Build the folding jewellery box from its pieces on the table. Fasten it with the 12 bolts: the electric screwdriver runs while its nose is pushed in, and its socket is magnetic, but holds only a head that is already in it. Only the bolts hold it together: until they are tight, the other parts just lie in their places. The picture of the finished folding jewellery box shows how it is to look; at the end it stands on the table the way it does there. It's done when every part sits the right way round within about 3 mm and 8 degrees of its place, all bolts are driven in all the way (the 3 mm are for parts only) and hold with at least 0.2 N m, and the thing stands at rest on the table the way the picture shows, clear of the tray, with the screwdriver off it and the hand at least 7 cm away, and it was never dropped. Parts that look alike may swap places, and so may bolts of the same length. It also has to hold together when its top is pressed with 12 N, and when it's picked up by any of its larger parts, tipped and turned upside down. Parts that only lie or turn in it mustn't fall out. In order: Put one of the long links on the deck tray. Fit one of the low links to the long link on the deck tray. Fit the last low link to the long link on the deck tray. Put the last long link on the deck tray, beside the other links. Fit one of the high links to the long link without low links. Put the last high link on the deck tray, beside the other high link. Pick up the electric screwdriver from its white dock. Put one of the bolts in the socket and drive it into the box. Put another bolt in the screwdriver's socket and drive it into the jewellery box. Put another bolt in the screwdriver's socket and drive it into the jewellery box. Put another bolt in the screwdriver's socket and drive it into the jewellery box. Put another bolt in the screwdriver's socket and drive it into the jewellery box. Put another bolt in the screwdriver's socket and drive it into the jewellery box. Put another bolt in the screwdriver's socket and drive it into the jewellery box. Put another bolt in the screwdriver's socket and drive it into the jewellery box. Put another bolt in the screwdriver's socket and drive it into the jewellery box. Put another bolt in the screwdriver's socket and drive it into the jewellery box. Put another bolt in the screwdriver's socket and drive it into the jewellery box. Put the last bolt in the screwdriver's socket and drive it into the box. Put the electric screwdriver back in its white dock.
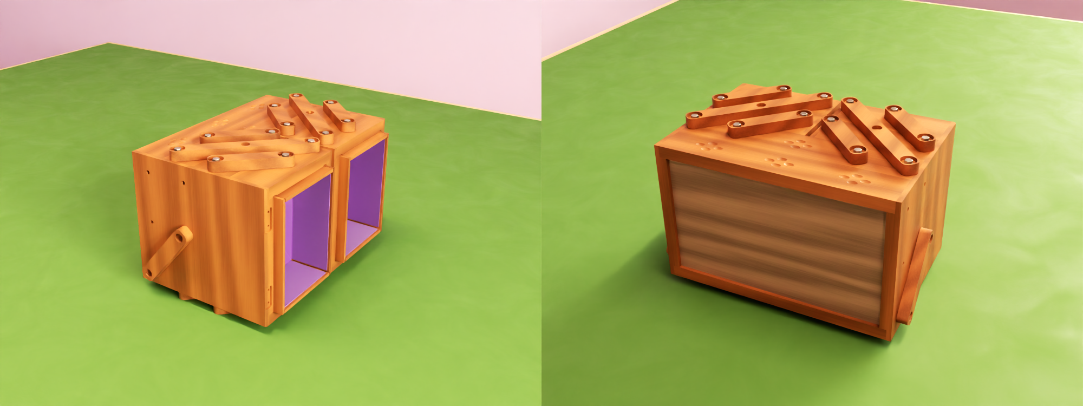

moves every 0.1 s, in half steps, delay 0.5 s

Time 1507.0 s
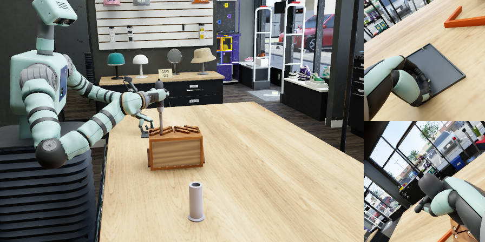C516 R479561583511496599599503489000t511547597i518524596m505535564e401590495 L453636680502594467400501495000t515467590i516456592m505464559e367586733

hold
hold
hold
hold
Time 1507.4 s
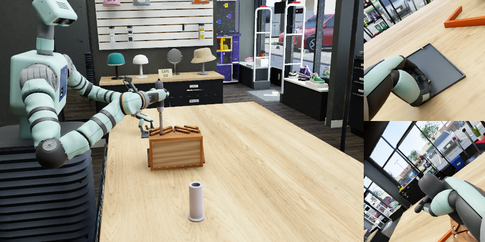C516 R479561583511496599599503489000t511547597i518524596m505535564e401590495 L453636680502594467400501495000t515467590i516456592m505463559e367586733

hold
hold
hold
hold
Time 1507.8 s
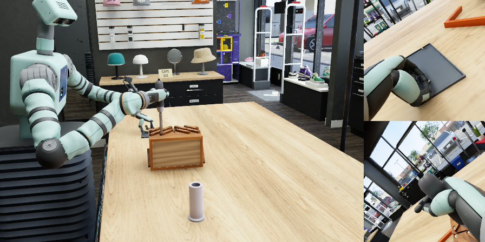C516 R479561583511496599599503490000t511547597i518524596m505535564e401590495 L453636680502594467400501495000t515467590i516456592m505463559e367586733

hold
hold
hold
hold
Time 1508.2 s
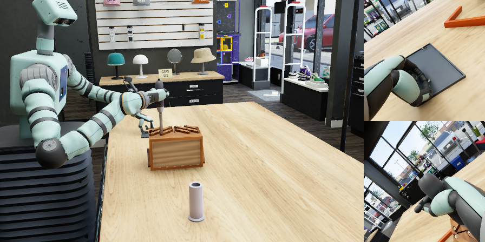C516 R479561583511496599599503490000t511547597i518524596m505535564e401590495 L453636680502594467400501495000t515467590i516456592m505463559e367586733

hold
hold
hold
hold
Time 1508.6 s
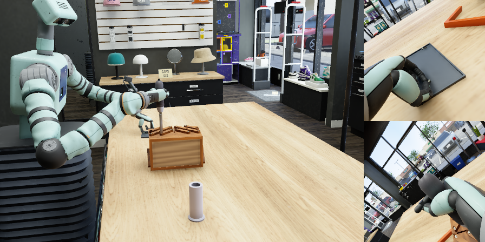C516 R479561583511496599599503489000t511547597i518524596m505535564e401590495 L453636680502594467400501495000t515467590i516456592m505463559e367586733

hold
hold
hold
R500492500 L498490498
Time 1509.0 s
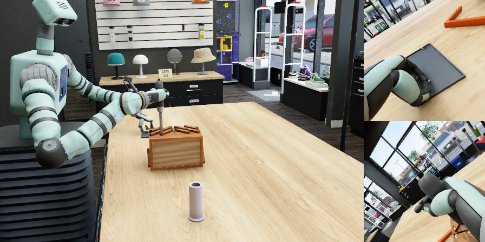C516 R479561583511496599599503490000t511547597i518524596m505535564e401590495 L453636680502594467400501495000t515467590i516456592m505463559e367586733

R500478500 L500478498
R499462504 L503456495496498499500
R496442511504500499500 L505436491491498497500
R493428521506498501500 L508426483481496497500t500499500
